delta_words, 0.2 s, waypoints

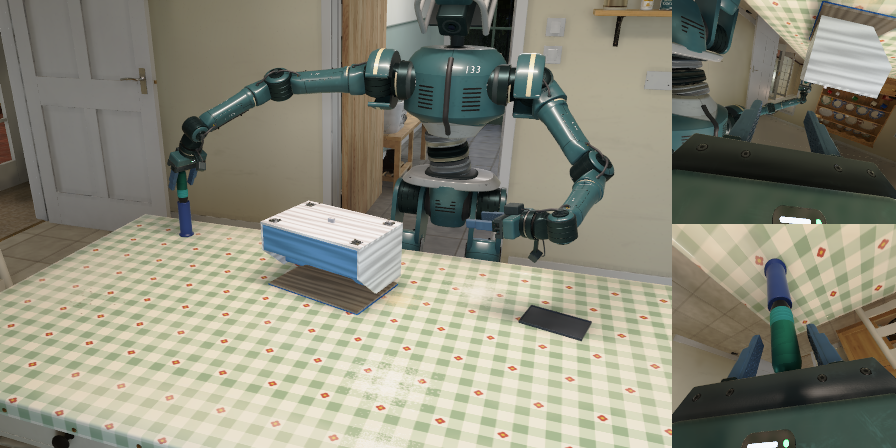R -493 581 1850, -35 89 28, -64 0 -77, 62. L 348 529 1384, -71 17 68, -69 0 -73, 60. Base. Camera 757, 0 36 93, 100 0 0

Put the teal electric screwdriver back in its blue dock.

R right 8 up 25 near 7 tipaway 0 L right 0 tipaway 0 B500500500
